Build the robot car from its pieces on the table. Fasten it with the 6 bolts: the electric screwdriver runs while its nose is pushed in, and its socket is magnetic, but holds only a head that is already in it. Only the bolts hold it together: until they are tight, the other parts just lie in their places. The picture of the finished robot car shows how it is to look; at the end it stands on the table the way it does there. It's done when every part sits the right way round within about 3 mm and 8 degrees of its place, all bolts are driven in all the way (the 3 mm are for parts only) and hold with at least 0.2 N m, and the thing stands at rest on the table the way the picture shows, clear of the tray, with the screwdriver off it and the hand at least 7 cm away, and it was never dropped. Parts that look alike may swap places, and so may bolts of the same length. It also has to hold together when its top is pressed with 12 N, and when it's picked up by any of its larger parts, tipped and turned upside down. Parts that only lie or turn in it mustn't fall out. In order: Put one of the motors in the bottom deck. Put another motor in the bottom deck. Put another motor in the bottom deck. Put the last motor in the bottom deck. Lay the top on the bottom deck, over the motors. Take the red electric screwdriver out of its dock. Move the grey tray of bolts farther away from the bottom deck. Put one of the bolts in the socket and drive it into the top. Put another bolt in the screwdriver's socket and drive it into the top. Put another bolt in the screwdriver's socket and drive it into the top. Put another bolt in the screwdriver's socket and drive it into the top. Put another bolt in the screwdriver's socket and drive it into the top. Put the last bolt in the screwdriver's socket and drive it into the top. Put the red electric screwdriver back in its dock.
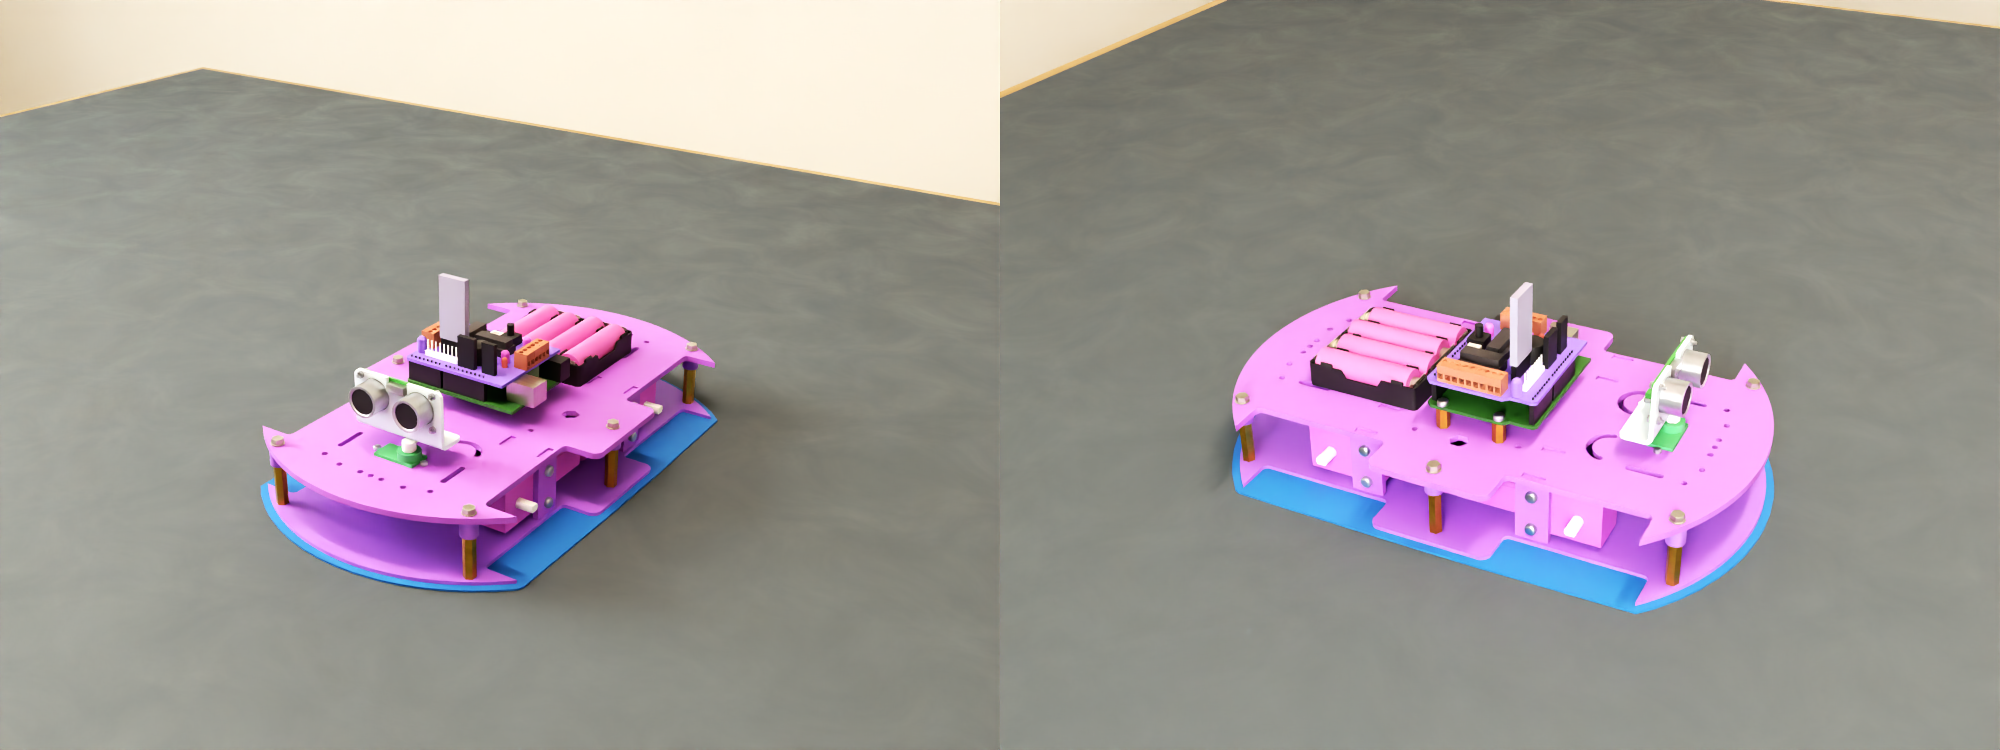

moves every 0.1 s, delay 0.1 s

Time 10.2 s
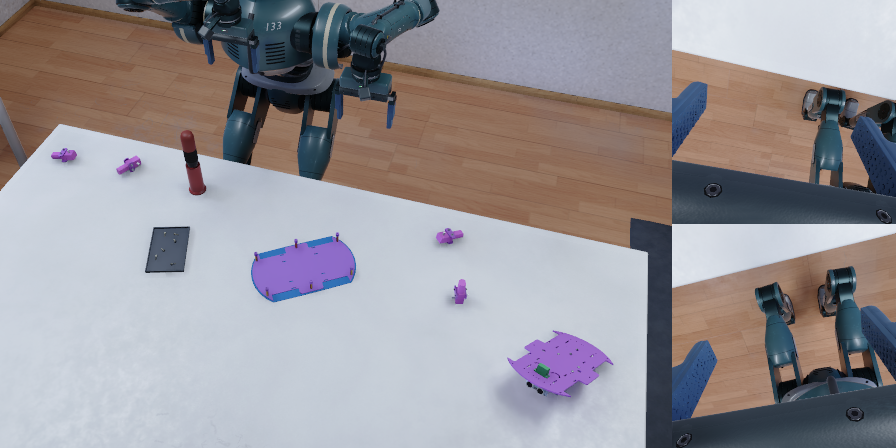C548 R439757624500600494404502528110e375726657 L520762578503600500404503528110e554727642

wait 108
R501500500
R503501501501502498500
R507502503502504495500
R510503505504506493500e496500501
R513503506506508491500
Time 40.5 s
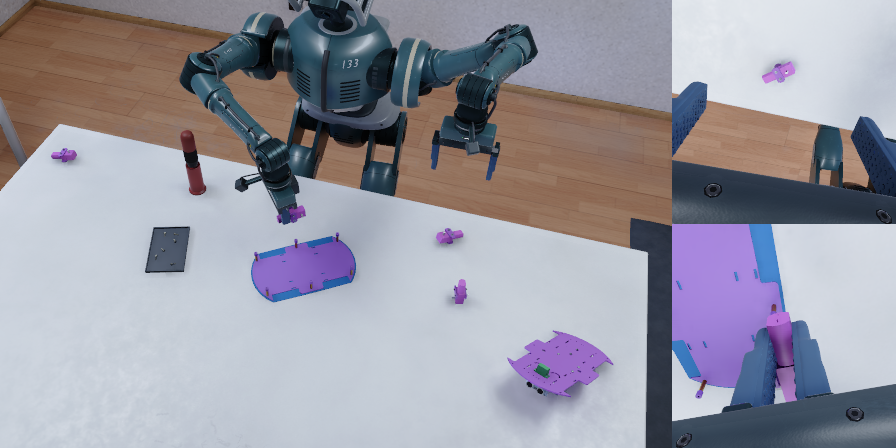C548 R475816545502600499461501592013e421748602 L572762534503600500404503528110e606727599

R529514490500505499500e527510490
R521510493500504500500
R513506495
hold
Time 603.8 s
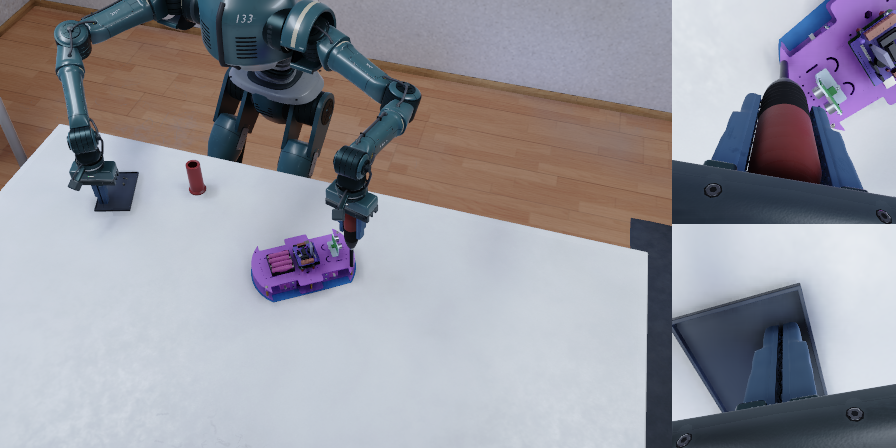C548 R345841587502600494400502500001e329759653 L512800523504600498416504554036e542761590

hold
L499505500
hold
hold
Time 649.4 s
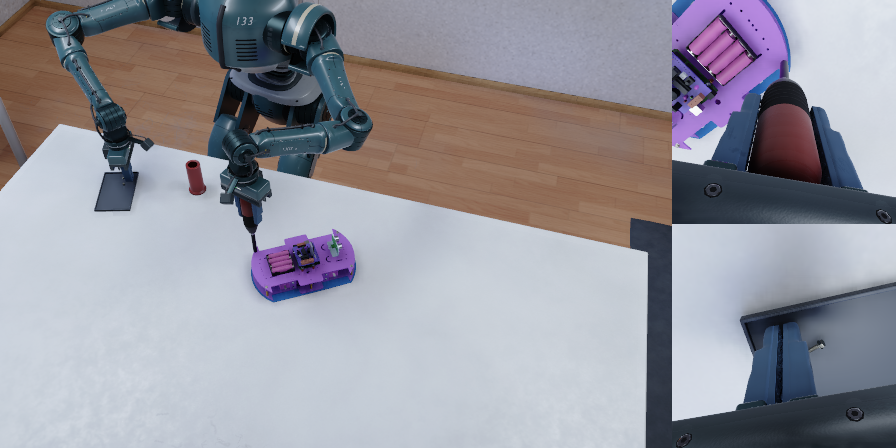C548 R356841607506600502504502400001e320760667 L452799534504600499416504554036e512768574

hold
L500505500
hold
L500506500
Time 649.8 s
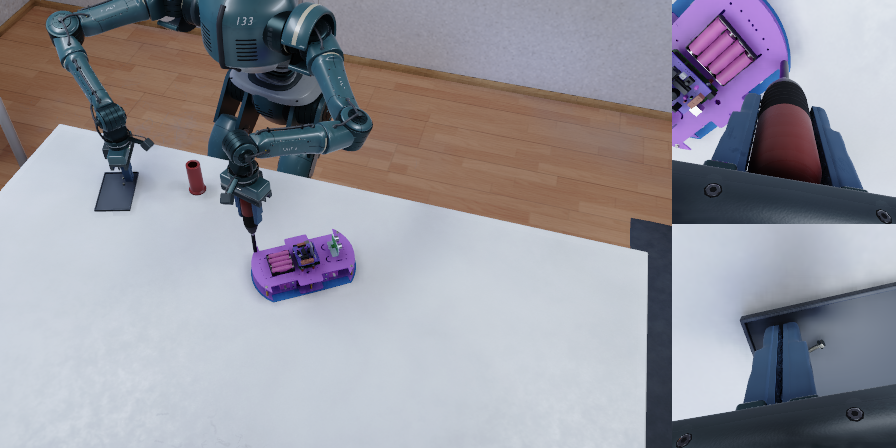C548 R356841607506600502504502400001e320760667 L452799534504600499416504554036e512768574

hold
hold
hold
hold
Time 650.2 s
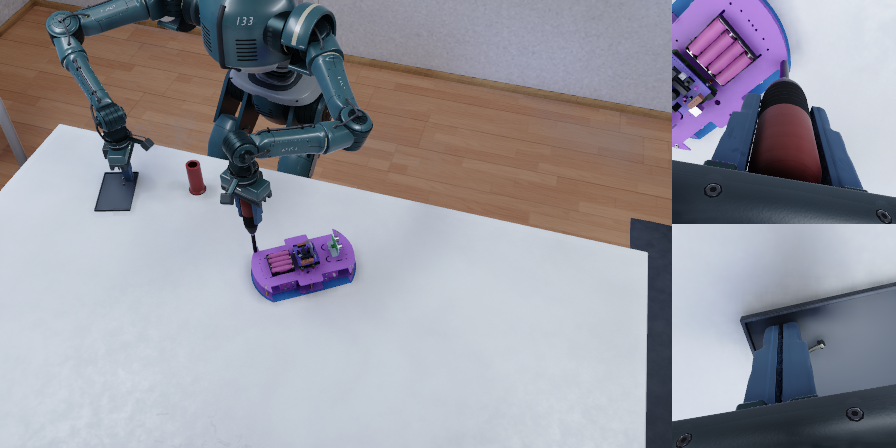C548 R356841607506600502504502400001e320760667 L452799534504600499416504554036e512768574

hold
hold
L500505500
L500506500
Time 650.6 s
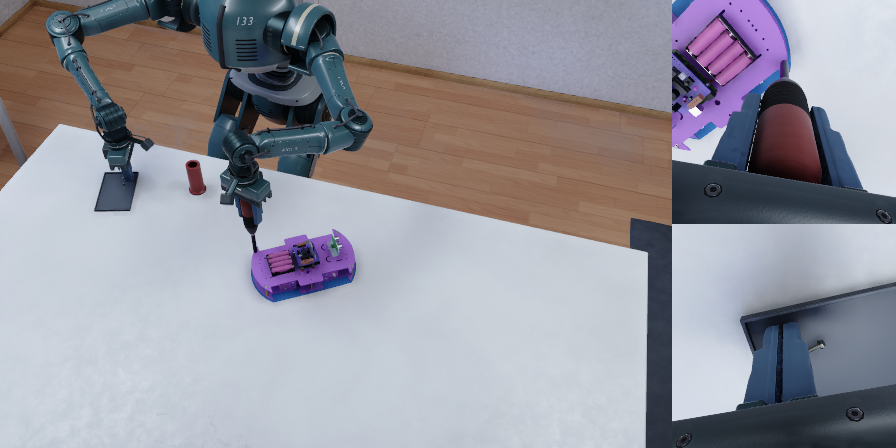C548 R356841607506600502504502400001e320760667 L452799534504600499416504554036e512768574

hold
hold
hold
hold
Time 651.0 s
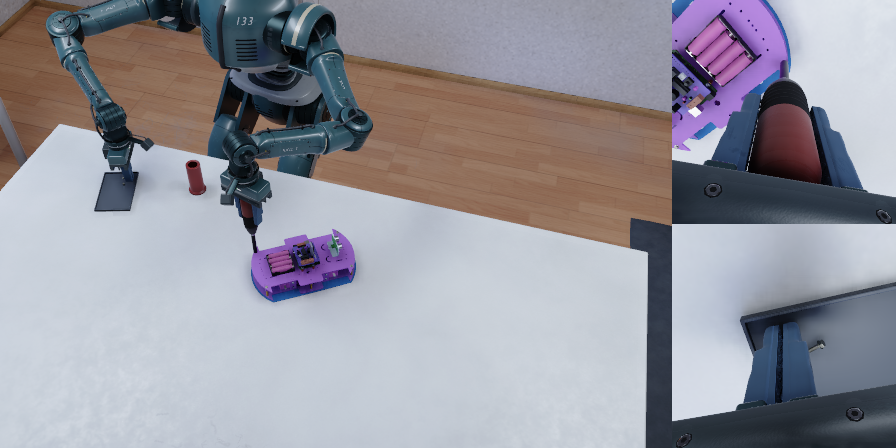C548 R356841607506600502504502400001e320760667 L452800534504600499416504554036e512768574

hold
L500506500
hold
hold
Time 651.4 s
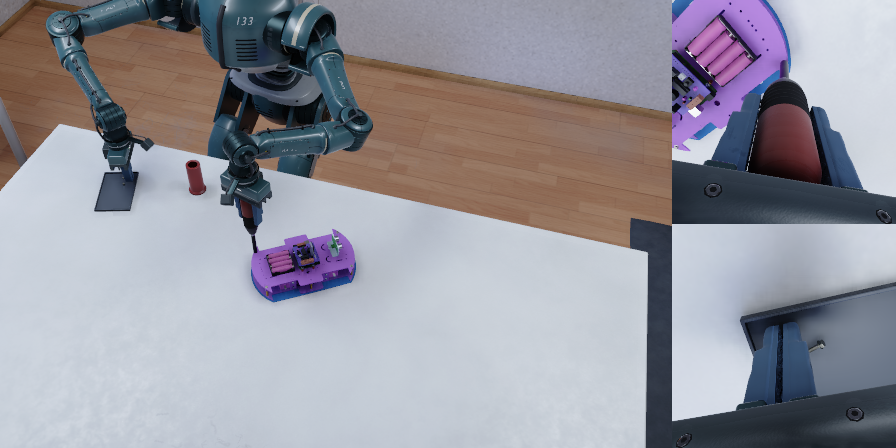C548 R356841607506600502504502400001e320760667 L452800534504600499416504554036e512768574

hold
hold
L499505500
hold
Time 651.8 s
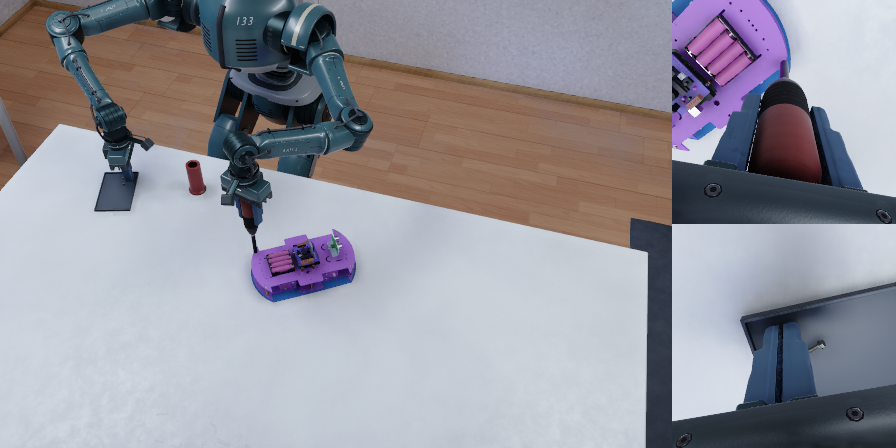C548 R356841607506600502504502400001e320760667 L452800534504600499416504554036e512768574

hold
Le484537504
hold
R500501499
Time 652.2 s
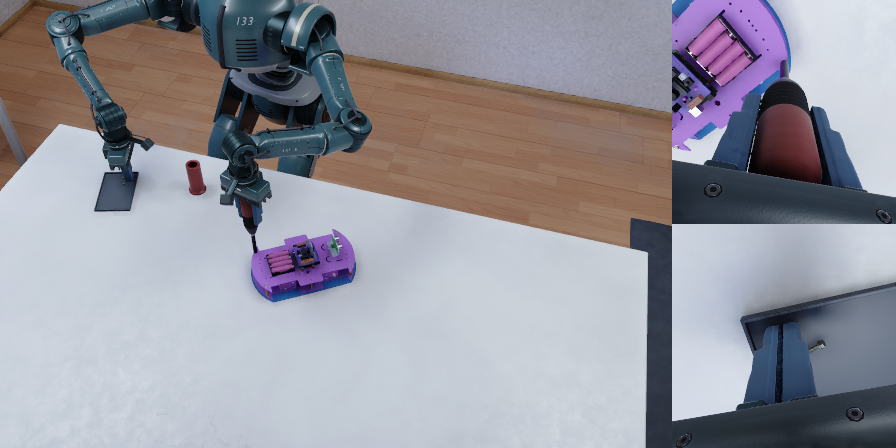C548 R356841607506600502504502400001e320760667 L452799534504600498416505555036e509772574

hold
hold
hold
hold
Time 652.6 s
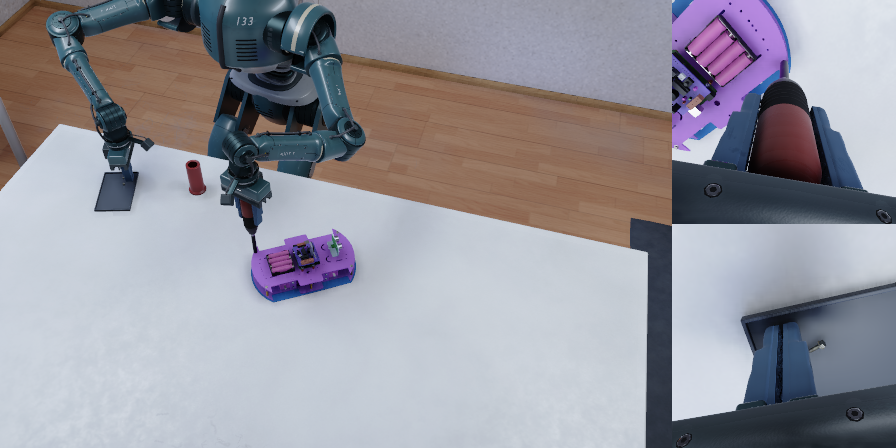C548 R356841607506600502504502400001e320760666 L452800534504600499416504554036e507777575

hold
hold
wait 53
R500498499
R501487498499499500500
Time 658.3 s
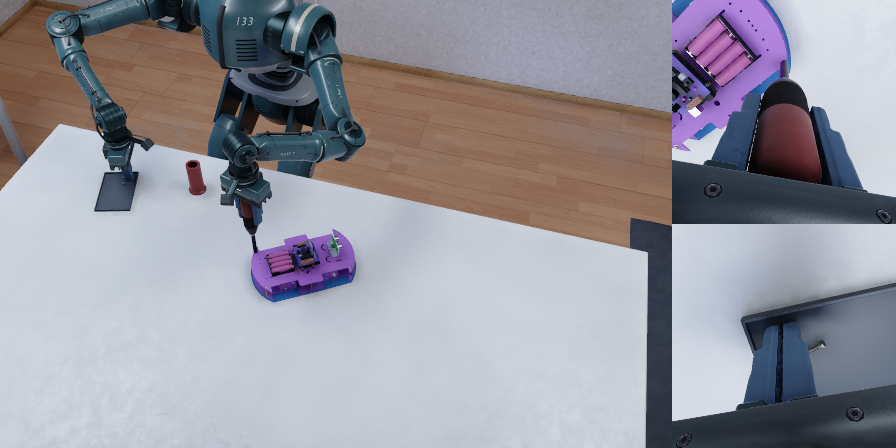C548 R356841607506600502504502400001e320760666 L452800534504600499416504554036e507777575

R503477495497496501500
R507478489491488503500
R511486484485481504500
R515492481481477505500
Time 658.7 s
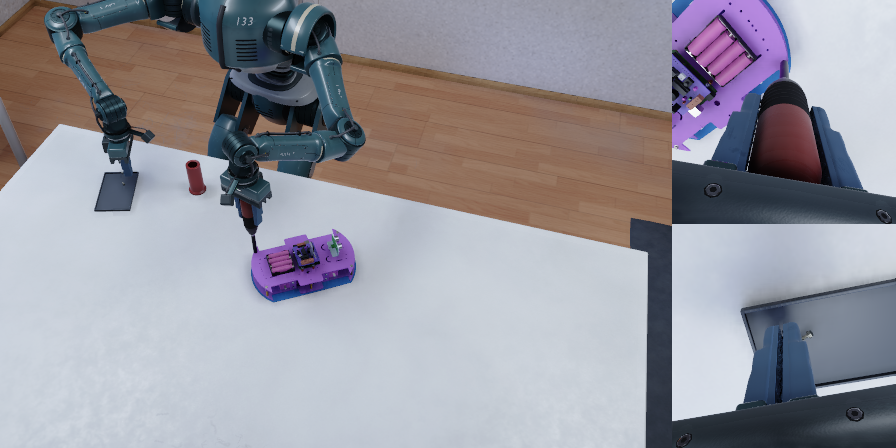C548 R358834605504600496512496401001e320757667 L452800534504600499416504554036e507777575

R517495479479475506500
R518495479479475506500
R518494480479475505500
R518493480479475505500
